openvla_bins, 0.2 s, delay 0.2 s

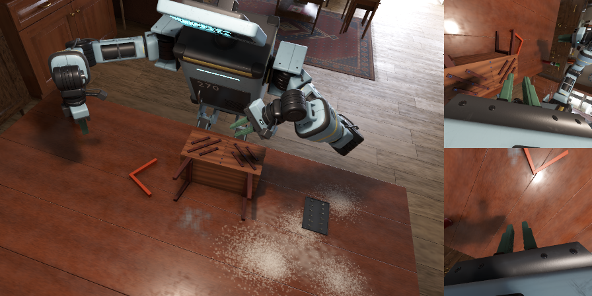R -478 -69 1082, -10 68 73, 50 66 -55, 18. L 46 -59 1002, -75 29 59, -53 -80 -28, 20. Base. Camera 1019, 9 -68 -73

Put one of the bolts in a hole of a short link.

128 128 128 128 128 128 42 154 150 138 108 134 143 46 128 128 128
